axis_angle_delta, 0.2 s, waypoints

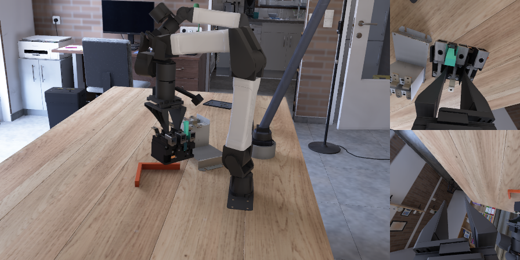R 484 -213 1027, 60 49 -63, -80 32 -51, 41. L 273 232 908, 3 -2 -100, 69 72 0, 36. Camera 65 1336 1302, 12 -94 -33, -99 -14 3

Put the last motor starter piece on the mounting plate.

right position: 1.1 -3.1 2.3; rotation: 0.59 -0.59 -0.55 7.7; gripper: 4.4
left position: -1.9 -3.8 0.2; rotation: 0.11 0.02 0.99 2.3; gripper: 2.6
